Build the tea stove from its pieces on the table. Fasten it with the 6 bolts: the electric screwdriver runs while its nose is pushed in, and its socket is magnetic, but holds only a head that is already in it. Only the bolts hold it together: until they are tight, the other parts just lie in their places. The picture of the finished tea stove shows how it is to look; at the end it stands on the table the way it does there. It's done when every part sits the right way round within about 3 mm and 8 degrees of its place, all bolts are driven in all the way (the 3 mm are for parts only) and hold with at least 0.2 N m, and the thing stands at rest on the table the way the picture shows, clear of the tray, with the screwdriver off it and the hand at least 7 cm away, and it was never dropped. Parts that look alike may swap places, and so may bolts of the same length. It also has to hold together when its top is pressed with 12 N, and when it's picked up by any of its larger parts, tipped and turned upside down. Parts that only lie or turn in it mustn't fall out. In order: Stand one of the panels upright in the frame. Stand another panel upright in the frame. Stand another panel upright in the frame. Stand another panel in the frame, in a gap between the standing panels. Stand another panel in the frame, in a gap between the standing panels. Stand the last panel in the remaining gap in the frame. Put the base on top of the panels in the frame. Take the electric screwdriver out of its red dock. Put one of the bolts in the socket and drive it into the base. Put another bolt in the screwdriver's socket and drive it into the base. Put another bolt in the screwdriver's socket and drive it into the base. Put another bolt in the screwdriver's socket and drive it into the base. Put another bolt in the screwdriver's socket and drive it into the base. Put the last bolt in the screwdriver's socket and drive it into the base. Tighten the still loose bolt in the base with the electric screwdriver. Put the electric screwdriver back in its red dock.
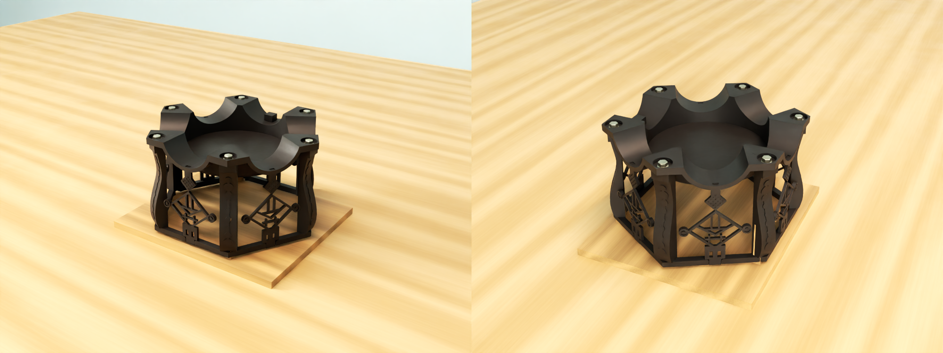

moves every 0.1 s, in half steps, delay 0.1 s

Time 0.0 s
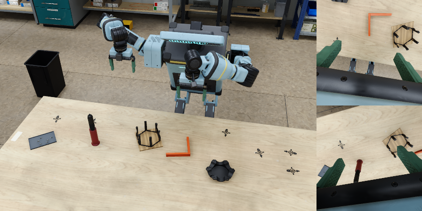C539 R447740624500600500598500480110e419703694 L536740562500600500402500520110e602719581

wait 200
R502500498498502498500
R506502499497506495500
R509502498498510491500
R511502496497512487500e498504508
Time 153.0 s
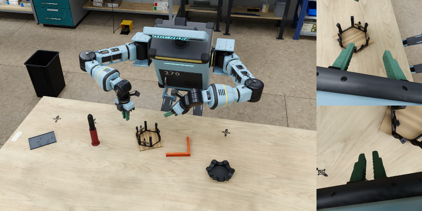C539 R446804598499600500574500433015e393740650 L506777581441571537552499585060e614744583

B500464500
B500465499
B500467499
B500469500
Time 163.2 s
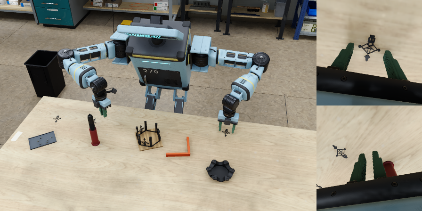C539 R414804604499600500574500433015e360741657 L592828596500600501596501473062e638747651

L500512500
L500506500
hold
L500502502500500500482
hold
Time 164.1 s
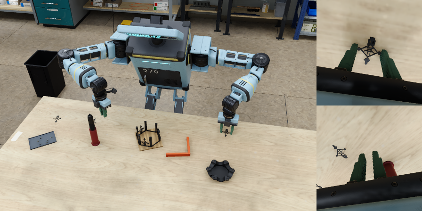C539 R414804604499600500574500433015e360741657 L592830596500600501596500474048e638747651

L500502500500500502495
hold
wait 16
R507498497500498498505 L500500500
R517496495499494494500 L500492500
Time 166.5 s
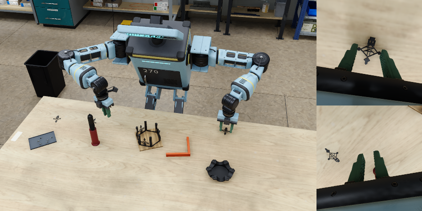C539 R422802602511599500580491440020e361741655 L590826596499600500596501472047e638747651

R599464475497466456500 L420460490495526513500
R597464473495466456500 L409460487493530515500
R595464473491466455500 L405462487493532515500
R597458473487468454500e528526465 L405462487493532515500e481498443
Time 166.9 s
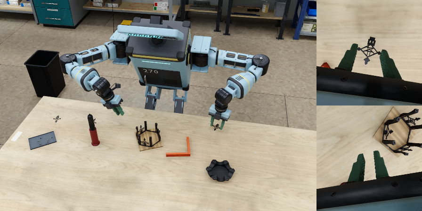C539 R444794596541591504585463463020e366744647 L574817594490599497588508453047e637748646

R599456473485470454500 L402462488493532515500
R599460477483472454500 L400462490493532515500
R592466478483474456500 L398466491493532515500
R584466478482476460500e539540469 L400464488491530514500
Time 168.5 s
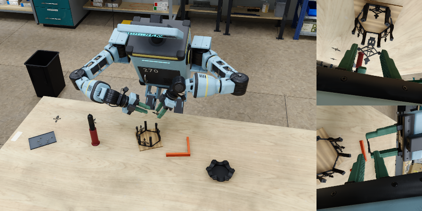C539 R482779586584553512552415507020e381760633 L493786587448585493516501401047e598745597

hold
hold
hold
hold
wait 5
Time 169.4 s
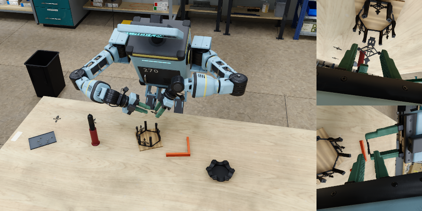C539 R482779586584553512552415507020e381760633 L491785587448585493514501401047e597745597

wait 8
R502500500
R506502501
R512508502
R516512503
R520514502
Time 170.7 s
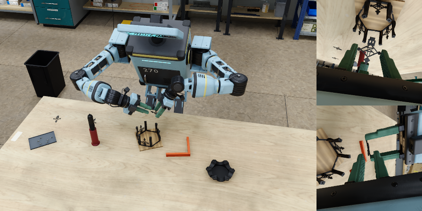C539 R483780586584553512552415507020e382760632 L491785587448585493514501401047e597745597

R524516503500500502500
R524516503
R520512504
R512510502
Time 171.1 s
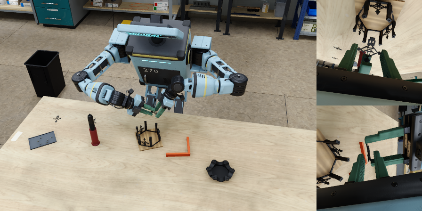C539 R488783586583554512553416508020e385762631 L491785587448585493514501401047e597745597

R508506500
hold
R502500498502500500500
R500500500502500500480e498494498
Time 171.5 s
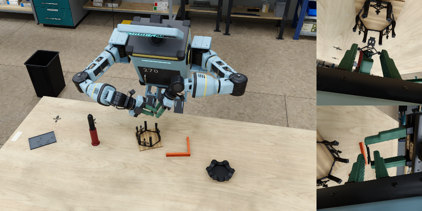C539 R490784587583554512553416507020e386763630 L491785587448585493514501401047e597745597

hold
hold
hold
hold
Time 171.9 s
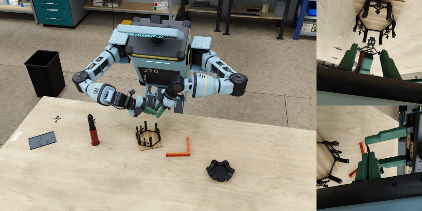C539 R490784587583554513553416507002e386762630 L491785587448585493514501401047e597745597

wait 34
L500500500498500500514
L500500500498500500513
hold
hold
L502498500
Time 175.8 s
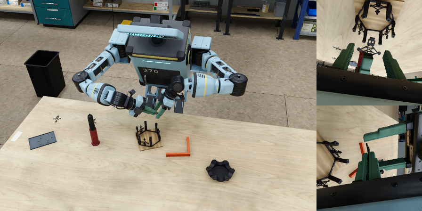C539 R490784587583554513553416507002e386762629 L491785587448585493514500401060e597745597

L506492501
L514482503
L526470503
L536464501
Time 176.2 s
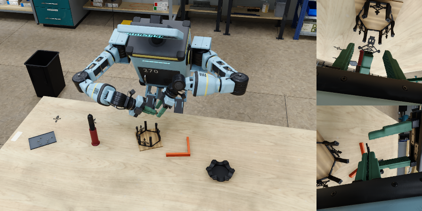C539 R490784587583554513553416507002e386762629 L494783587448585493514500401060e598744597

R500500502498500502500 L549470500e545484532
R500502502495496503500e500494498 L556480497
R499506504490490508500 L546492495e539498530
R498516510482482517500e509486487 L530502494502500500500
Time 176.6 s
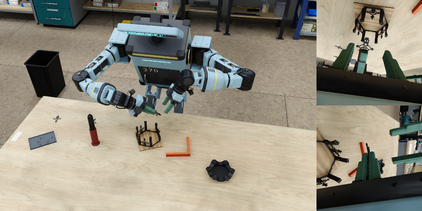C539 R490785587582556513555417510002e386760630 L504777587448585493514500401060e607742604

R494510509470474525500 L513496495e512494511
R491526514467470532500
R491512513461468533500
R491522516463466533500 L500502500
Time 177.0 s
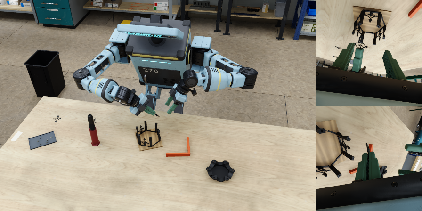C539 R488788589566574513565434539002e388755626 L507777586447585493514501401060e611741606

R491518514467462534500
R491518514470460535500
R491518516474458536500
R491516516479456534500
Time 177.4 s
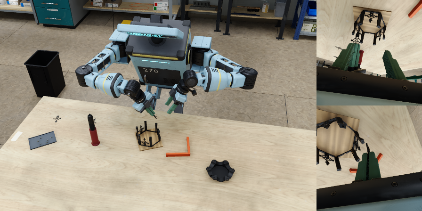C539 R486792593542590509561465571002e394747623 L507777586447585493514501401060e611741606

R491516514481456535500e543462480
R489518512483458535500
R490522510485460534500
R493526507486466528500
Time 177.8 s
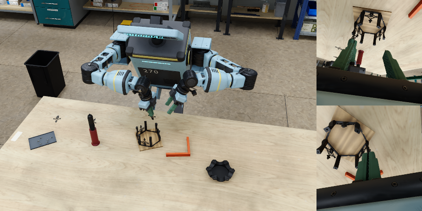C539 R484796596514599505540490591002e403740618 L507777586447585493514501401060e611742606

R495536505490478518500
R497536504496486511500
R498528502499492506500
R500518500
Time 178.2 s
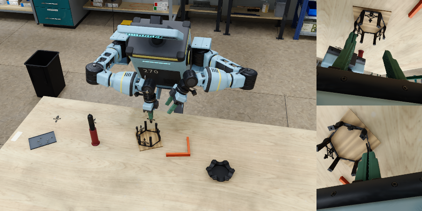C539 R483803597501600500526499596002e409739616 L507777586447585493514501401060e611742606

hold
hold
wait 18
R500502500
R498504500
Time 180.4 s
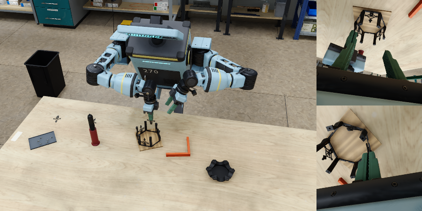C539 R483805597500600500525500597002e409740616 L507777586447585493514501401060e611742606

R498512500
R500524500
R500534498e504512499
R498540500
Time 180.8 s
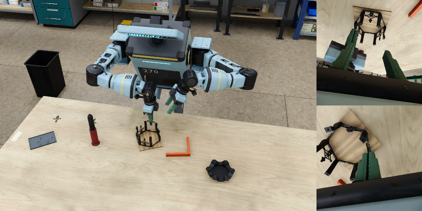C539 R483808597500600500525500597002e409742616 L507777586447585493514501401060e611742606

R498538500
R498530500
R498516500
hold
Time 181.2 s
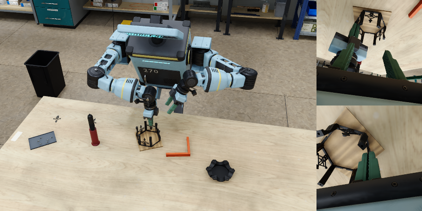C539 R483816596500600500525500597002e410746616 L507777586447585493514501401060e611742606

R500500500
hold
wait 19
R500502500
hold
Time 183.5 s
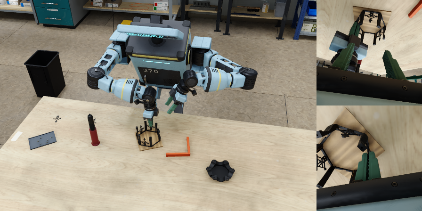C539 R482816596500600500525500597002e410746616 L507777586447585493514501401060e611742606

R502502500
R502504500
R502504500
R502504500
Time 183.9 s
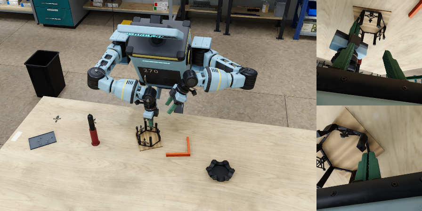C539 R483817597500600500525500597002e410747616 L507777586447585493514501401060e611742606

R502504498
R502504498
R500502500
R500502500
R500502500
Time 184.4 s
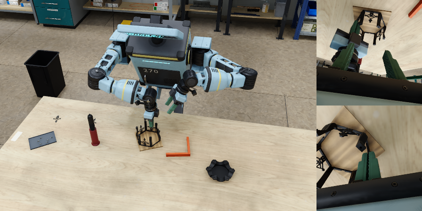C539 R483818596500600500525500597002e410747616 L507777586447585493514501401060e611742606

hold
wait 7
R500502498500502500500
hold
R500502500500504500500
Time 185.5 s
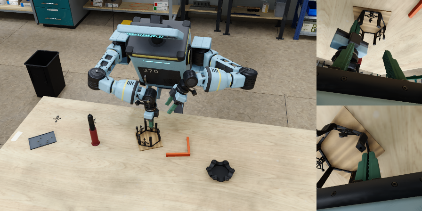C539 R483818596500600500526500597002e410747616 L507777586447585493514501401060e611742606

R498502498498506500500
hold
R498504498500504500500
R500506498
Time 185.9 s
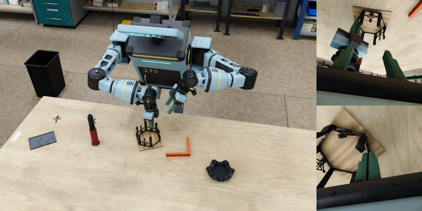C539 R483819596500600500528500596002e410748616 L507777586447585493514501401060e611742606

R500506498
hold
R498504498
hold
R498504498498500502514
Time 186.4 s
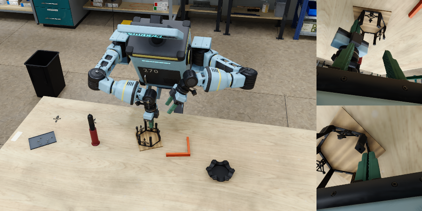C539 R483819596500600500530500595002e410748616 L507777586447585493514501401060e611742606

R498504498498500502513
hold
hold
L500500500
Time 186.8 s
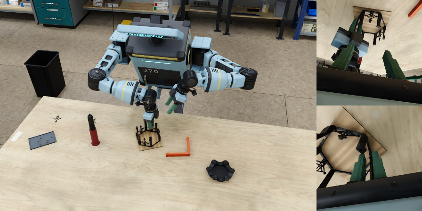C539 R483820596500600500530500595015e410748616 L507777586447585493514501401060e611742606

hold
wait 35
R500494500
R500486500
R500474500
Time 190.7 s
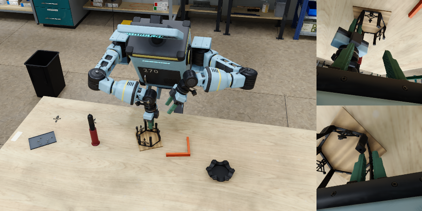C539 R483819596500600500530501596015e410748616 L507777586447585493514501401060e611742606

R500458502
R500448502e498466502
R500446500
R500458498
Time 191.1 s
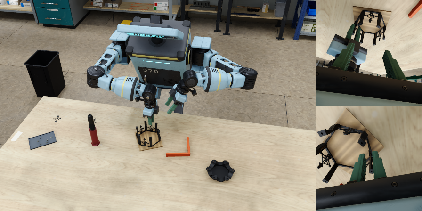C539 R483811596500600499530501595015e410743616 L507777586447585493514501401060e611742606

R500474500
R500486500
hold
R500500500
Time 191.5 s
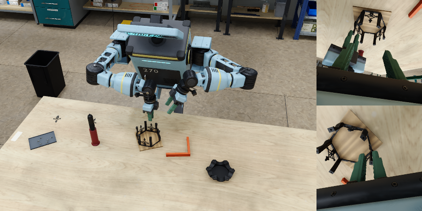C539 R483804596500600499530501595015e409739616 L507777586447585493514501401060e611742606

hold
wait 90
R496500501500500500540
R487502503500506500540
R472504507500514500540
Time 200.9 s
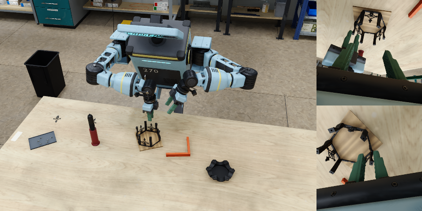C539 R482804596500600499530501595026e409739616 L507777586447585493514501401060e611742606

R448510514500526500529
R427514520500538500500e431498527
R412514521500544500500
R406512522500546500500
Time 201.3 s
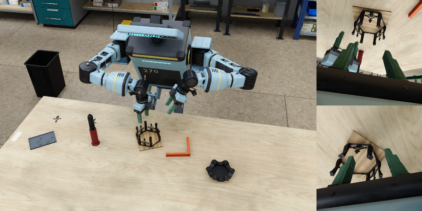C539 R470806600500600499551501586062e399740620 L507777586447585493514501401060e611742606

R401512523502548500500
R401512525502550500500e416502560
R401516525500548500500
R399518524500548500500
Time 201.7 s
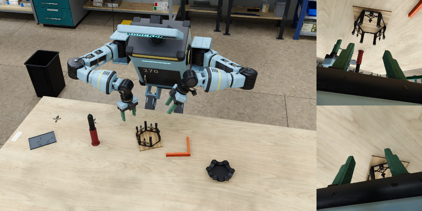C539 R448809605500600500579501561062e380741632 L507777586447585493514501401060e611742606

R395520523502548500500e426508581
R392516521500548500500
R396516521500548500500
R399516522500548500500
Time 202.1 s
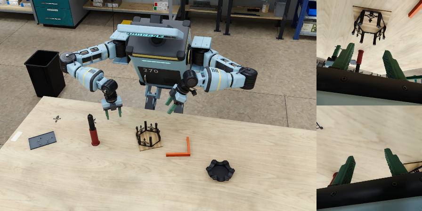C539 R425813610500600500596500529062e364743650 L507777586447585493514501401060e611742606

R401516523500548500500
R403518523502548500500
R410518522502546502500
R416518520500542502500e480502565
